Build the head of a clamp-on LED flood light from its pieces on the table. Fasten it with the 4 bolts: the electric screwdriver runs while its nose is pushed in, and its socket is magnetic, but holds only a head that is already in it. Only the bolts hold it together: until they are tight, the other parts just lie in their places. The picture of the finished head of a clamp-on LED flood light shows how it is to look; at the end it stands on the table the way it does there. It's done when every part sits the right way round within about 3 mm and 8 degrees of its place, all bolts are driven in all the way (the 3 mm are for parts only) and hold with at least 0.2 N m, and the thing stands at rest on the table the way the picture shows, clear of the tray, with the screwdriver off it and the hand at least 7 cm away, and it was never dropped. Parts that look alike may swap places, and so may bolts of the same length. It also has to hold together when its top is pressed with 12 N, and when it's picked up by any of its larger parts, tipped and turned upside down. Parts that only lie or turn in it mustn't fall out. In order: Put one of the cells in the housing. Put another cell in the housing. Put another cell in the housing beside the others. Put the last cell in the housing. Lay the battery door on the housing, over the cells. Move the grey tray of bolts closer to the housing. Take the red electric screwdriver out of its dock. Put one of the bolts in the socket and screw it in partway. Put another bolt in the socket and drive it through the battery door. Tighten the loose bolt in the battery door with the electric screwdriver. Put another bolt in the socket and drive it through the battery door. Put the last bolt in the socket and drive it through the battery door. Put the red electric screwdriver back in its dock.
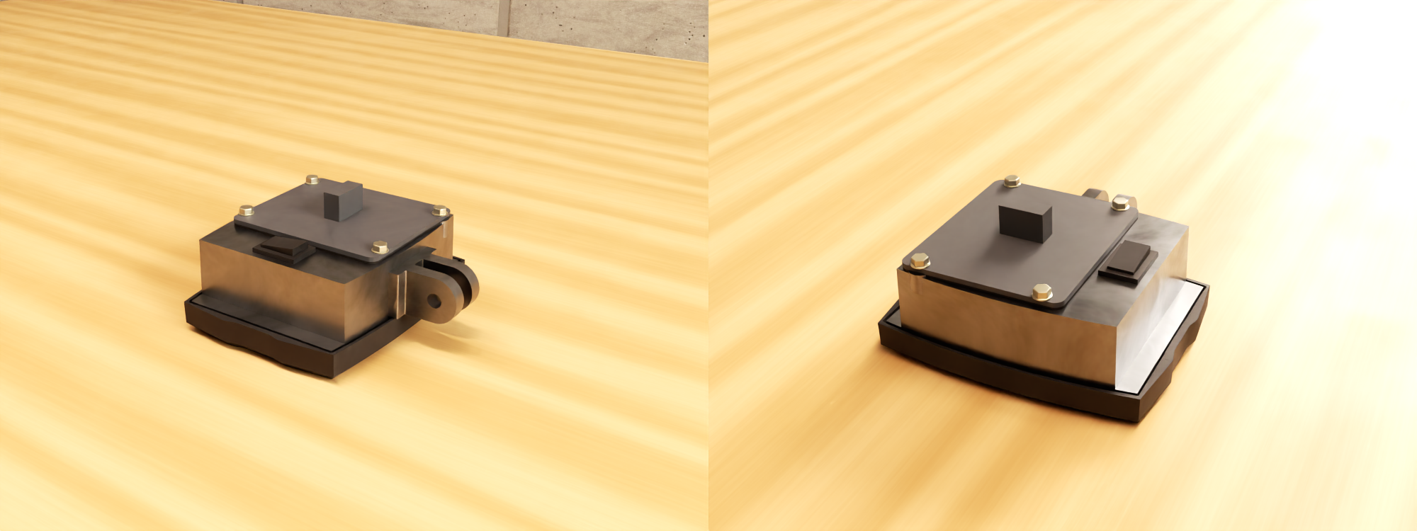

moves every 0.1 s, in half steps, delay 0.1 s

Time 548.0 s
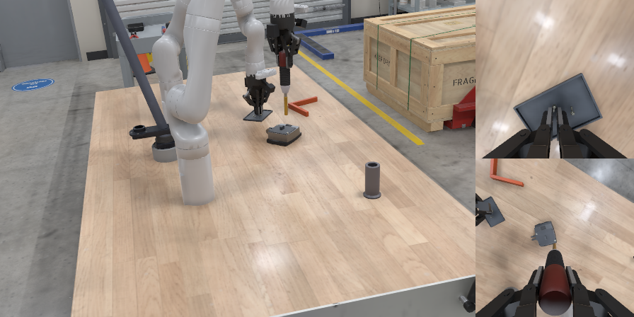C524 R528618681500600500564500424033e486517617 L505684757500600500420500439006e482529750

hold
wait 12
L500504500500500500495
hold
hold
hold
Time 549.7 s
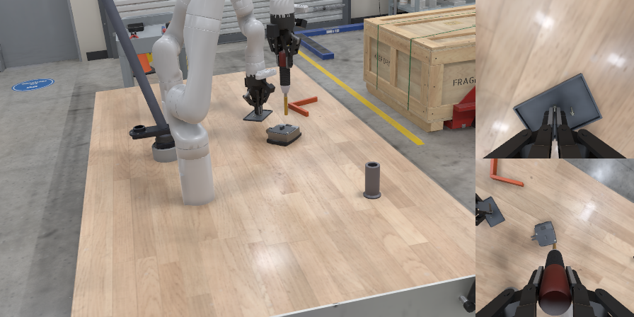C524 R528618681500600500564500424033e486517617 L505684757500600500420500439002e482529750

L500500502
hold
hold
L500504500
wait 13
L500502500e501502494
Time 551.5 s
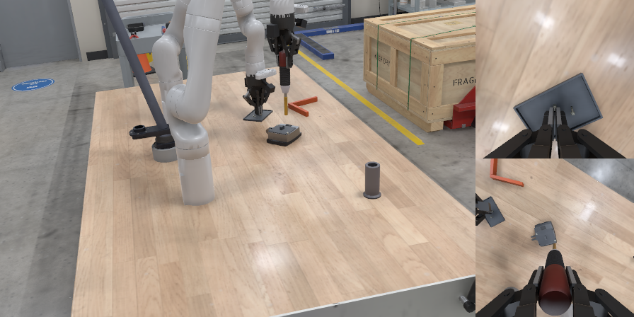C524 R528618681500600500564500424033e486517617 L505684757500600500420500439002e482529750

L500494498
R500498502500498500500 L503480495498502502500
R501498504500494500500 L511464486493506505500
R502498509500486500500 L518454473485516511500
R505498515500480500500 L521450462476526515500
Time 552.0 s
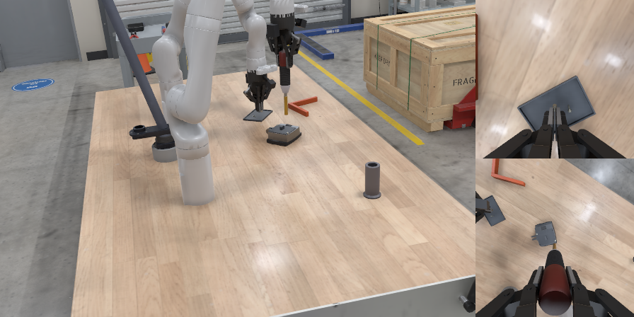C524 R528618681500600500567500426033e486518617 L506679755498600496418496442002e478527750

R505498522500474500500 L524450456467534517500e509502568
R505500524500470500500 L527454455461538518500e528516593
R507500524500468500500 L531460454457540517500e544534602
R509498525500468500500 L531466452451542516500
R510498527500468500500 L532478450448540513500e571568594
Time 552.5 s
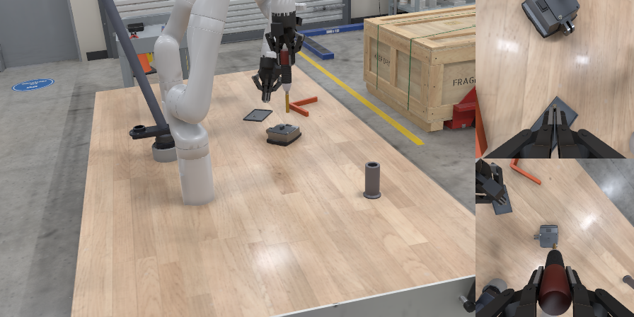C524 R530618688500600500586500448033e491520622 L514666742476591467406469483002e484531771

R508498528500466500500 L533488446444540512500
R507498530500464500500 L536496442441538509500
R507500530500464500500 L534500440438536504500
R505498530500464500500 L534502442436532502500
R506496526500464500500 L534502442434530499500
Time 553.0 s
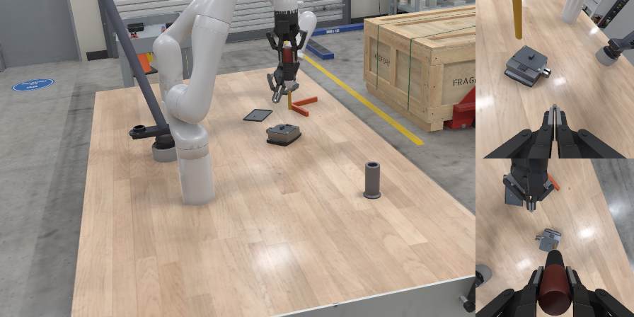C524 R532618696500600499598500479033e497524627 L523664727455564438411469532002e505557791

R506496526502464500500 L533506444433526497500
R508498527502464500500 L532510442435522496500
R508500527500466500500 L536514442443516497500
R508498527500468500500 L538518443456510496500
R503498523500474500500 L531520452472504498500
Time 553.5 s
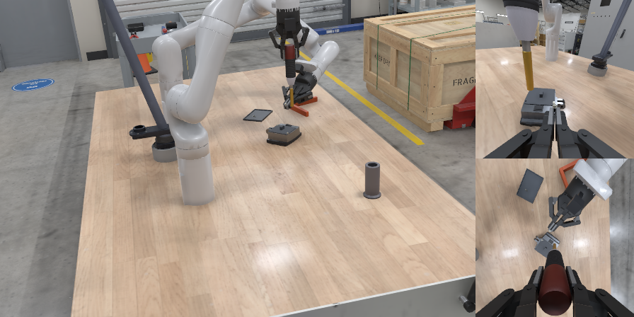C524 R534618703500600500599500512033e502528631 L533667712444529423419497558002e520594796

R503498513500482500500 L525516463
R503498507500490500500 L516510477496500499500
L507504489498500500500
hold
hold
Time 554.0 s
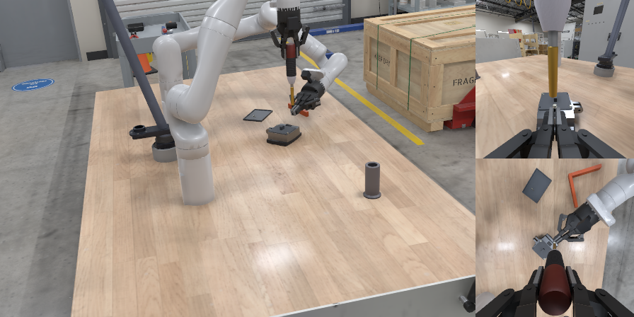C524 R535618705500600500598500521033e504529633 L536669706443525422419500559002e523601792

hold
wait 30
R500500502
R500504502
R499512504
R499518504
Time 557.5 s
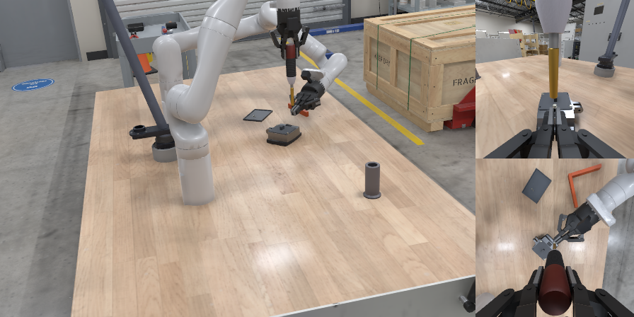C524 R534619705500600500598500520033e504529633 L536669706443525421419500559002e523602792

R500518502
R500512500
R502506500500506500500
R504502501500520500500
R502502500500532498500
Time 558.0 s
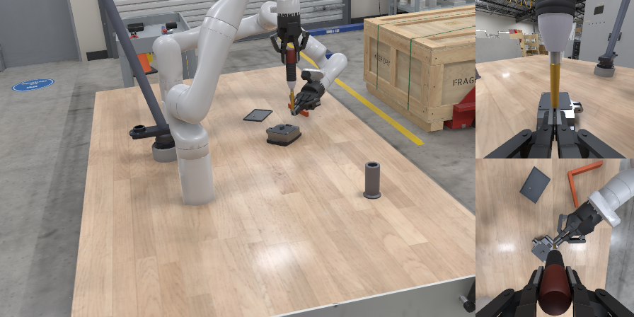C524 R535622706499600500599501514033e504530634 L536669706443525421419500558002e523601792

R500500500500538498500
R500498500500540498500
R502498498500542500500
R505498497500550500500
R500500498500562498500e463490518
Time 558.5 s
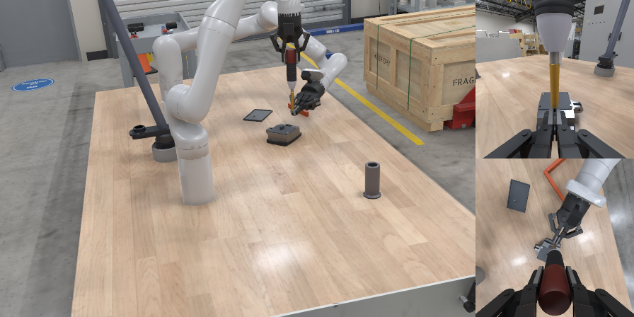C524 R535622705499600500597501474033e502529635 L536669706443525421419500558002e523601792

R500500500500570498500e444488530
R500500500498572498500e441490536
R502500500498572498500e444496539
R500498498500574498500e445498537
R500498498500572498500e446502537
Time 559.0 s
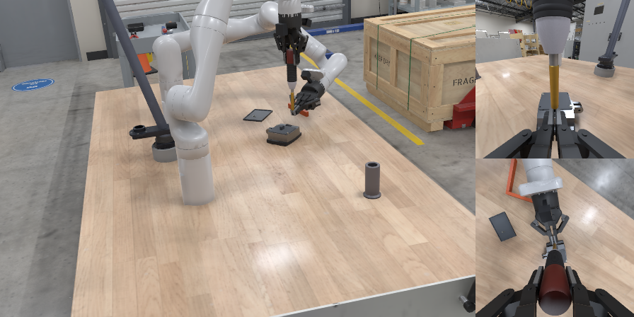C524 R536622705499600500565500424033e491528642 L536669707443525421419500558002e523601792

R500498500500548500500
R500500502
R500502502500490500500e495502503
R500502502500472500500
R500502500500464500500
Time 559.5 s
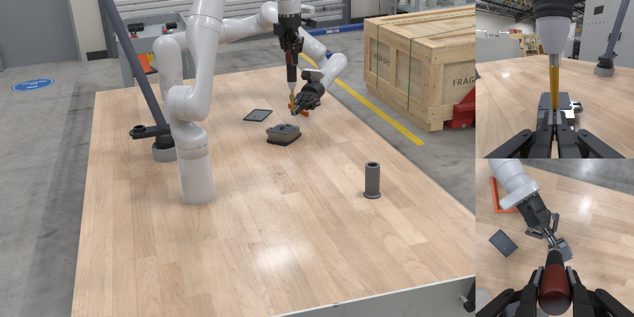C524 R536623705500600499549499413033e483528648 L536669707443525421419500559002e523602792

R500500500502464500500
R500498500502474500500
R502498500
hold
hold
